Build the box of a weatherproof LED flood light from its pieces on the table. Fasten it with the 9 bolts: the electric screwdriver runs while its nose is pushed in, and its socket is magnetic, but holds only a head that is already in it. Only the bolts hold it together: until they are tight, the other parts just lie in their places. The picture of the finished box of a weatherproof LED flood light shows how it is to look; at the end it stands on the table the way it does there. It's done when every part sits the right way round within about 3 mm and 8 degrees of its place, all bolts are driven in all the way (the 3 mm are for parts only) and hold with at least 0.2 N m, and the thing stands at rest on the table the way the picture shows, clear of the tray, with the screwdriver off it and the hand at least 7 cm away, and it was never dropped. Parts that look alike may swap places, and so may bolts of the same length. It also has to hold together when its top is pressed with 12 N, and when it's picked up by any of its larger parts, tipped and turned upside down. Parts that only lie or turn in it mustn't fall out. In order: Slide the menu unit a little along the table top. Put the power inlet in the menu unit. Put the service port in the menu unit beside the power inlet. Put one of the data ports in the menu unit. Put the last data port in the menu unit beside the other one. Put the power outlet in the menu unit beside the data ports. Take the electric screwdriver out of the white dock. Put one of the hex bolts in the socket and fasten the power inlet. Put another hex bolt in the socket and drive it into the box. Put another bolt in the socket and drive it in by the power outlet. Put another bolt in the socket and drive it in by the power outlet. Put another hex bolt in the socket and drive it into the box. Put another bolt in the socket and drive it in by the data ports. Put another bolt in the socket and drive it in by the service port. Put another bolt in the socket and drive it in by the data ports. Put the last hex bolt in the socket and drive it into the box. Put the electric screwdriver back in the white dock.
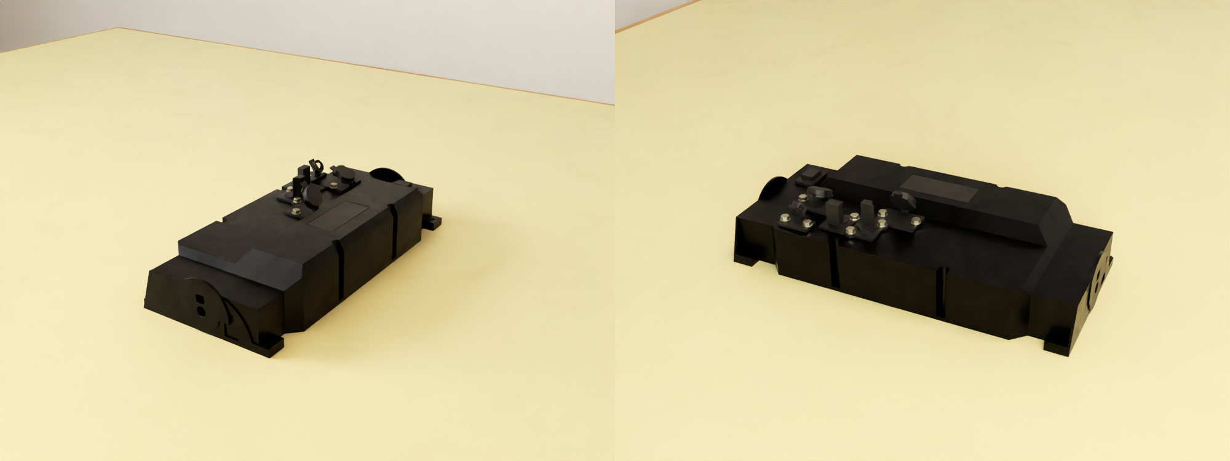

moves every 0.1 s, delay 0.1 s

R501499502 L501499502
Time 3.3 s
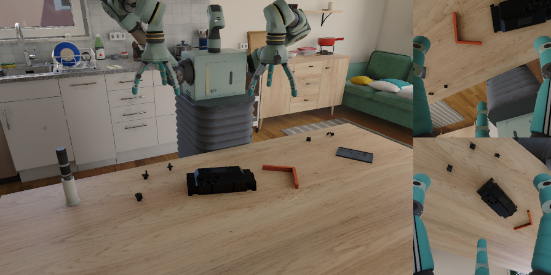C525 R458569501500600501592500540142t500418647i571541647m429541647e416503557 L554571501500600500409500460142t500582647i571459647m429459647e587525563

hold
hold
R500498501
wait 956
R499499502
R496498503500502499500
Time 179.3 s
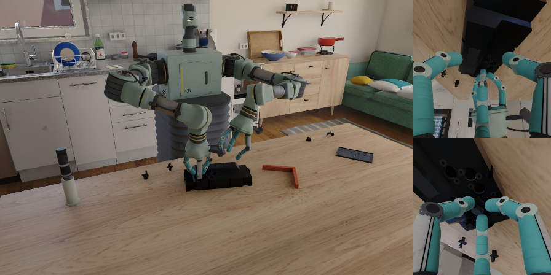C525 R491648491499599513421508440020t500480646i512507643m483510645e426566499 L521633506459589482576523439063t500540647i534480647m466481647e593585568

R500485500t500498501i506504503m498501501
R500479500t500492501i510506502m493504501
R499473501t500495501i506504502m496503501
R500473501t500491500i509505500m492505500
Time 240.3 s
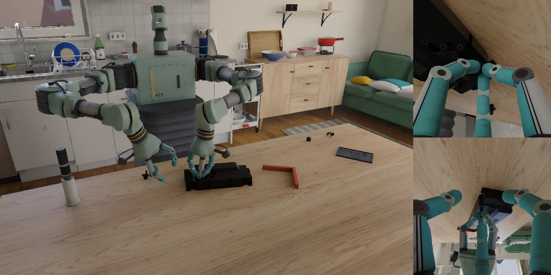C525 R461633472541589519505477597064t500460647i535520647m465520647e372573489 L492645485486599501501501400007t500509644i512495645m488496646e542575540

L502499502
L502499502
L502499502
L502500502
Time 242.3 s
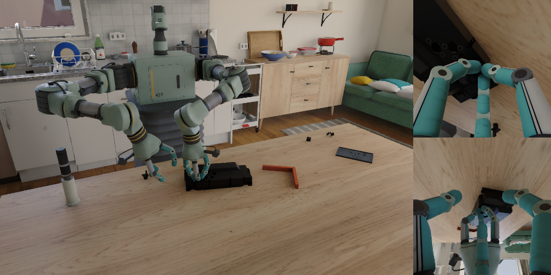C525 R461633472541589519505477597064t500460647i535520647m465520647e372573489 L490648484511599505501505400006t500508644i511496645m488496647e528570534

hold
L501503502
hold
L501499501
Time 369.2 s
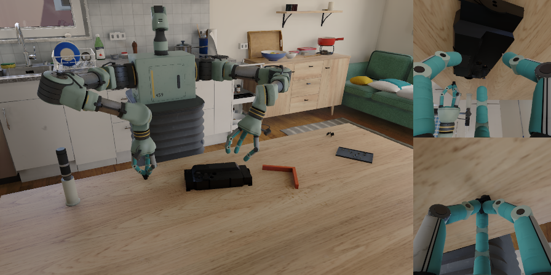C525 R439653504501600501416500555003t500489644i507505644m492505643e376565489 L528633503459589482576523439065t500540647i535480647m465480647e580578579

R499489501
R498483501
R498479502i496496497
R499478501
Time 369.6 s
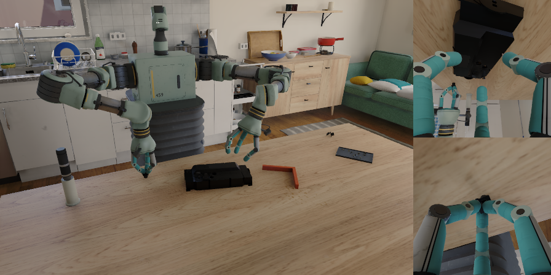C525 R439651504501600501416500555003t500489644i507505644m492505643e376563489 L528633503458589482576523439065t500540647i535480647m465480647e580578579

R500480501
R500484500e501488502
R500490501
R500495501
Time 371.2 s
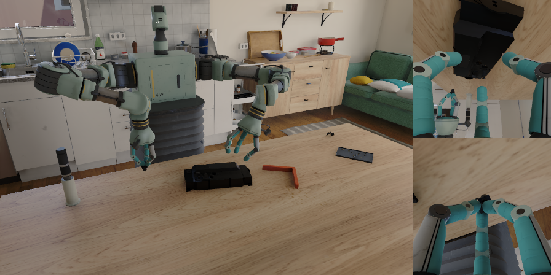C525 R439643504501600501416500555003t500489645i508504644m492504644e374557491 L528633503459589482576523439065t500540647i535480647m465480647e580578579

hold
Rm505497497
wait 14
R500498501
R505497500500497500500 L500499504500497500500
R511494498501493499500 L500499508500493500500
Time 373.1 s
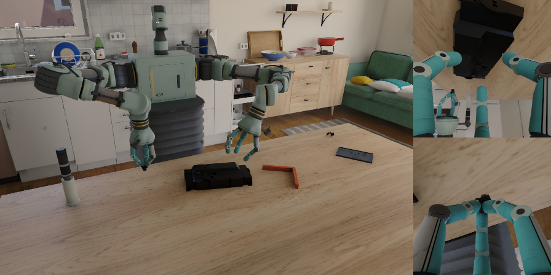C525 R439643504501600501416500555003t500489645i508504644m492504644e374557491 L528633503459589482576523439065t500540647i535480647m465480647e580578579

R524490496501486498500m505496497 L500499514500487499500
R535485494502479496500 L501499519500483499500
R546481492502473495500 L501499519500483500500
R551478490502470494500 L502499516500485501500e507499517
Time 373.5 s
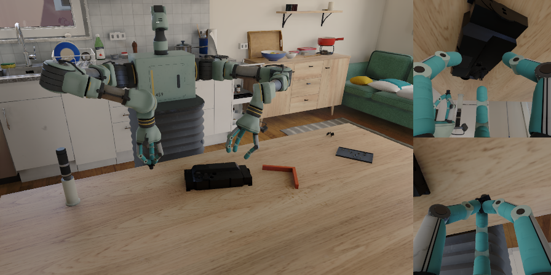C525 R448640502503600503408502539003t500489645i508504644m492504644e380556490 L528633508463590476584522451065t500540647i535480647m465480647e582578584

R552478490502469494500 L501498510
R552480490502468493500 L500498505500496500500
R552486490501468493500
R553490489501468492500
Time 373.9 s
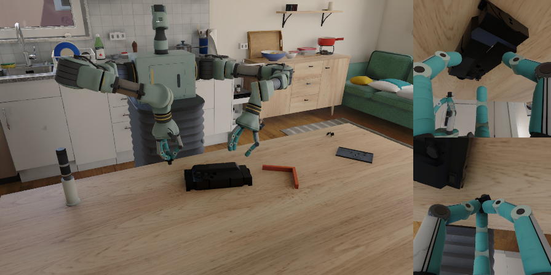C525 R466633498508599508400508503003t500489645i508504644m492504644e393552488 L529633511465589472589523460065t500540647i535480647m465480647e584578589

R554495489500469492500i496497498 L499499501500500500500
R554498489500469491500
R553500490499469491500
R551500489499469491500
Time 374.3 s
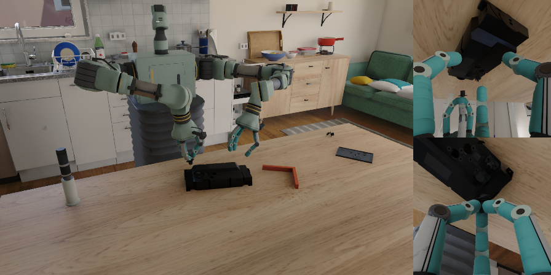C525 R485632494513598513407517467003t500489645i508504644m492504644e407554488 L529633511465589472589523460065t500540647i535480647m465480647e584578589

R543505491498472492500
R534511493498477492500m505497497
R520518497499485494500
R508521498499492496500
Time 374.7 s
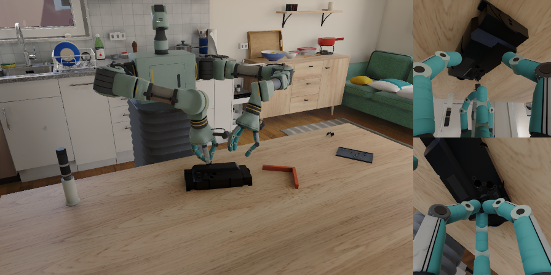C525 R499633492517597516422523441003t500489645i508504644m492504644e420560489 L529633511465589472589523460065t500540647i535480647m465480647e584578589

R501518499
R498513499i496496497
R498506500
R498502501500500500500
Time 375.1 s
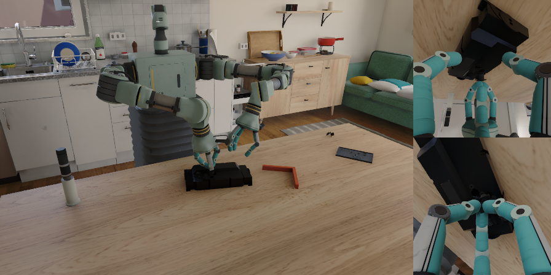C525 R501640491519597517428525436003t500489645i508504644m492504644e422565489 L529633511465589472589523460065t500540647i535480647m465480647e584578589

R499500501
hold
hold
hold
hold
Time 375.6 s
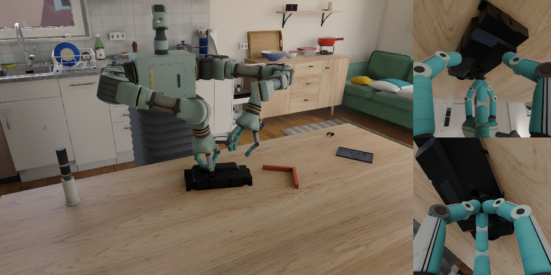C525 R502641491519597517428525436003t500489645i508504644m492504644e422565489 L529633511465589472589523460065t500540647i535480647m465480647e584578589

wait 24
Ri496497498
hold
Rm505496497
Ri496497497
hold
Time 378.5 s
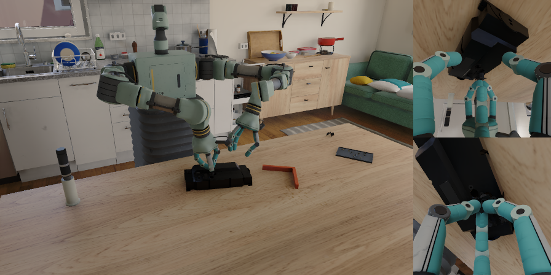C525 R502641491519597517428525436003t500489645i508504644m492504644e422565489 L529633511465589472589523460065t500540647i535480647m465480647e584578589

hold
hold
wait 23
Ri497496498
hold
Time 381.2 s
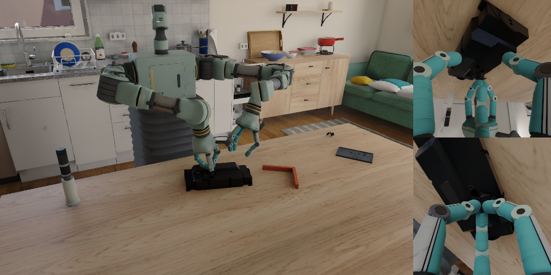C525 R502641491519597517428525436003t500489645i508504644m492504644e422565489 L529633511465589472589523460065t500540647i535480647m465480647e584578589

hold
Ri496497498m505497497
hold
hold
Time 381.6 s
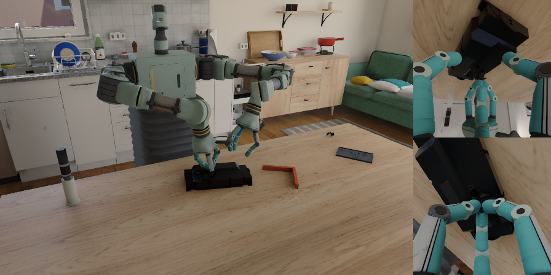C525 R502641491519597517428525436003t500489645i508504644m492504644e422565489 L529633511465589472589523460065t500540647i535480647m465480647e584578589

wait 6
R498499501
R498500500500499500500
R498502500
R498504500500498500500
R498504500
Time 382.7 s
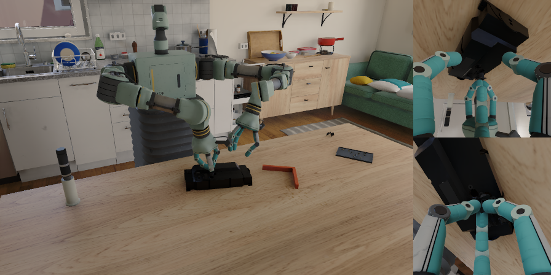C525 R501641491518597517428525435003t500489645i508504644m492504644e422566489 L529633511465589472589523460065t500540647i535480647m465480647e584578589

R498503500
hold
hold
hold
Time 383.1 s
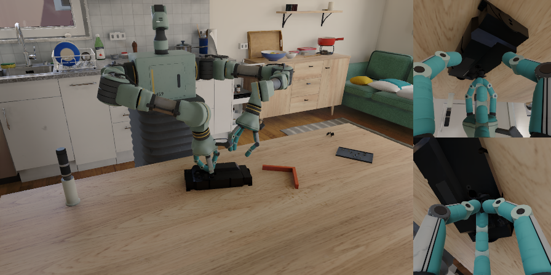C525 R501643490518597518429525434003t500489645i508504644m492504644e423567489 L529633511465589472589523460065t500540647i535480647m465480647e584578589

hold
hold
Ri496497497
hold
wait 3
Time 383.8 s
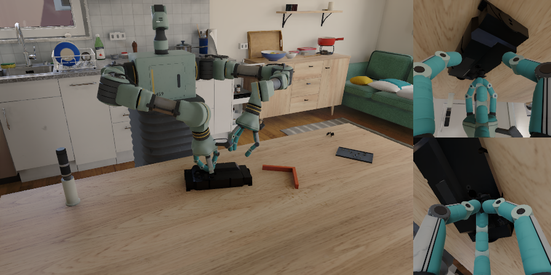C525 R501643490518597518429525434003t500489645i508504644m492504644e423567489 L529633511465589472589523460065t500540647i535480647m465480647e584578589

Ri496497498
hold
hold
hold
hold
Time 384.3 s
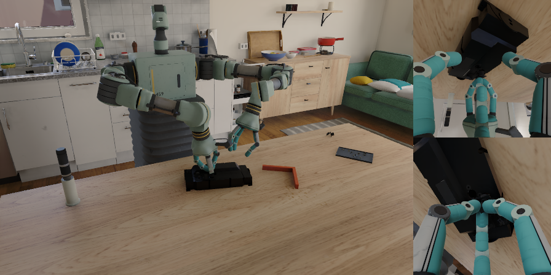C525 R501643490518597518429525434003t500489645i508504644m492504644e423567489 L529633511465589472589523460065t500540647i535480647m465480647e584578589

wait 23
Rt501504498
Rt501504498
Rt501504498
hold
Rt501505498
Rt501505498
Rt501505498
Rt501505498
Rt501504498
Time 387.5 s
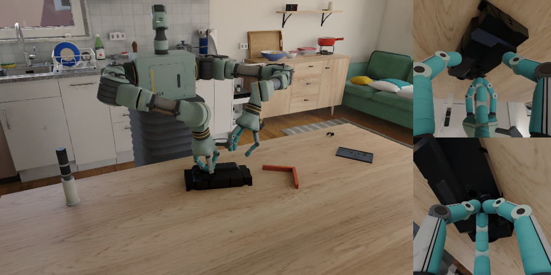C525 R501643490518597518429525434003t500489645i508504644m492504644e423567489 L529633511465589472589523460065t500540647i535480647m465480647e584578589

hold
Rt501505497
Rt501505497
Rt501505497
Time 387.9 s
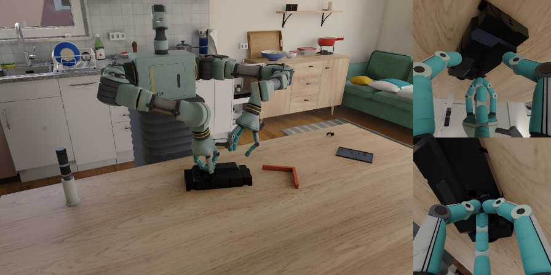C525 R501643490518597518429525434003t500489645i508504644m492504644e423567489 L529633511465589472589523460065t500540647i535480647m465480647e584578589

Rt501504498m504496497
Rt501504498
Rt501504498
hold
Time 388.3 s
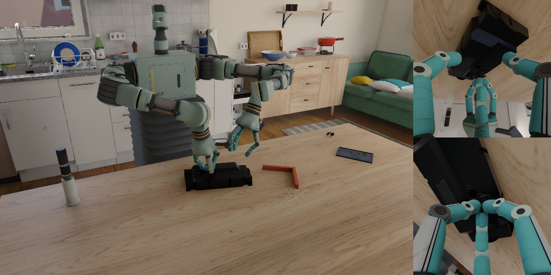C525 R501643490518597518429525434003t500489645i508504644m492504644e423567489 L529633511465589472589523460065t500540647i535480647m465480647e584578589

Rt501505497m504497497
Rt501505497
Rt501505497
Rt501505498
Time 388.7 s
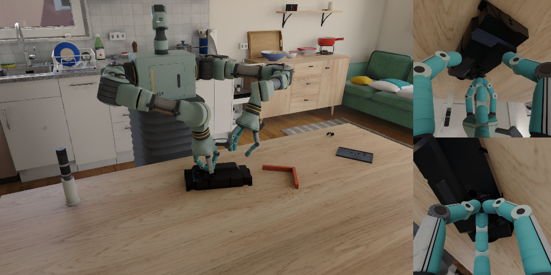C525 R501643490518597518429525434003t500489644i508504644m492504643e423567489 L529633511465589472589523460065t500540647i535480647m465480647e584578589

Rt501505498
Rt501505498
hold
Rt501505497
Rt501505497
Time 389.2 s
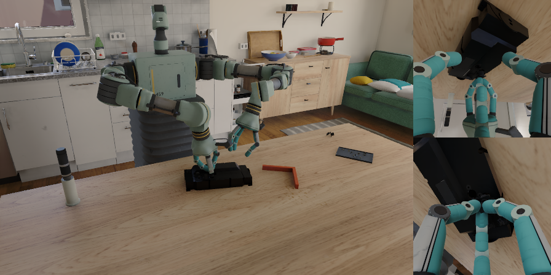C525 R501643490518597518429525434003t500489645i508504644m492504643e423567489 L529633511465589472589523460065t500540647i535480647m465480647e584578589

Rt501505497
Rt501505498
Rt501505498
Rt501505498
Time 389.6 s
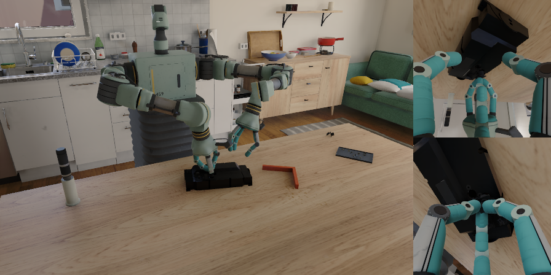C525 R501643490518597518429525434003t500489644i508504644m492504643e423567489 L529633511465589472589523460065t500540647i535480647m465480647e584578589

Rt501505498
Rt501505498i495496497m504498498
Rt501505498
Rt501505497
